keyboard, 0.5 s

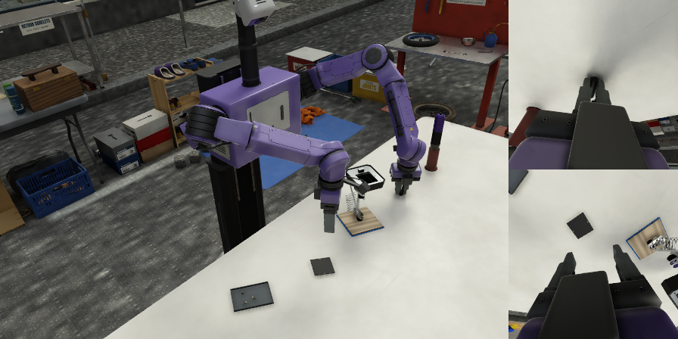R 152 776 893, 0 100 1, 26 -1 97, 72. L 456 921 1194, 1 97 24, -100 -1 8, 13. Base. Camera 1700, -5 55 83, 100 9 0

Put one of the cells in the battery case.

R> a16 f74 s16 q13 L> x4
